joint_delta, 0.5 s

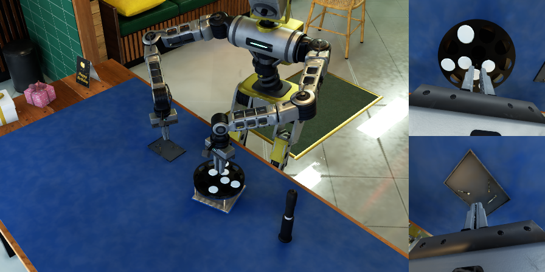R joints 66 56 -92 100 -105 70 -4, 412 -258 51, -2 5 -100, 77 -64 -4, 2. L joints 82 19 -97 72 -94 79 39, 516 82 125, 1 0 -100, -25 -97 0, 14. Torso joints 438. Base. Camera 1542 733 1280, -63 -44 -64, -57 82 -1

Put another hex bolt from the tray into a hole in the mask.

R473484575433663461636498 L522478512496513526514502 B500500500
